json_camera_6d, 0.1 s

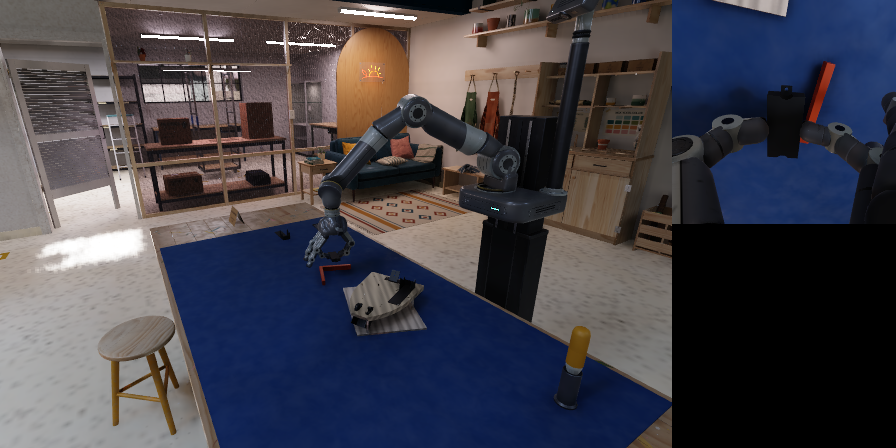R -8 130 1450, 4 94 33, -96 12 -24, 29, tips 0 -27 158, 30 105 171, 0 25 160, -30 105 171. Base. Camera 690, -2 -94 -33
{"arm": {"position": [-0.008, 0.130, 1.450], "rotation": [0.266, 0.309, -0.913, -0.963, 0.121, -0.240], "gripper": 0.029, "thumb": [0.000, -0.027, 0.158], "index": [0.030, 0.105, 0.171], "middle": [0.000, 0.025, 0.160], "ring": [-0.030, 0.105, 0.171]}, "base": [0.000, 0.000, 0.000]}

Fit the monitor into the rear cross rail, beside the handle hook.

{"arm": {"position": [0.000, 0.142, 1.404], "rotation": [0.365, 0.296, -0.883, -0.930, 0.154, -0.333], "gripper": 0.014, "thumb": [0.000, -0.025, 0.157], "index": [0.030, 0.106, 0.170], "middle": [0.000, 0.022, 0.159], "ring": [-0.030, 0.106, 0.171]}, "base": [0.000, 0.000, 0.000]}
